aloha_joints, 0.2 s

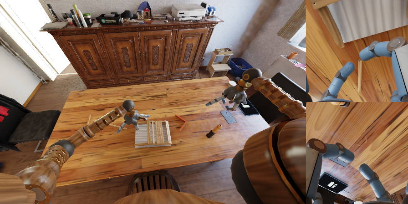R joints 93 72 -91 104 72 -94 16, 514 -631 318, 0 0 -100, 100 -9 0, 21, tips 0 -21 163, 146 0 158, 0 20 163, -146 0 158. L joints 47 43 -99 106 42 -95 83, 553 87 122, 1 0 -100, -92 -39 -1, 21, tips 0 20 163, 144 0 160, 0 -21 162, -146 0 158. Torso joints 509. Base. Camera 110 -14 986, 61 -9 -79, -14 -99 0
[0.821, 0.753, -1.722, 1.846, 0.740, -1.660, 1.442, 0.11, 0.000, 0.020, 0.163, 0.144, 0.000, 0.160, 0.000, -0.021, 0.162, -0.146, 0.000, 0.158, 1.627, 1.257, -1.582, 1.824, 1.265, -1.633, 0.275, 0.11, 0.000, -0.021, 0.163, 0.146, 0.000, 0.158, 0.000, 0.020, 0.163, -0.146, 0.000, 0.158, 0.509, 0.000, 0.000, 0.000]

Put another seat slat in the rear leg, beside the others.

[0.897, 0.835, -1.775, 1.841, 0.814, -1.601, 1.196, 0.11, 0.000, 0.020, 0.162, 0.147, 0.000, 0.157, 0.000, -0.021, 0.162, -0.145, 0.000, 0.158, 1.627, 1.256, -1.584, 1.822, 1.262, -1.631, 0.274, 0.11, 0.000, -0.021, 0.163, 0.145, 0.000, 0.158, 0.000, 0.020, 0.162, -0.146, 0.000, 0.157, 0.510, 0.000, 0.000, 0.000]
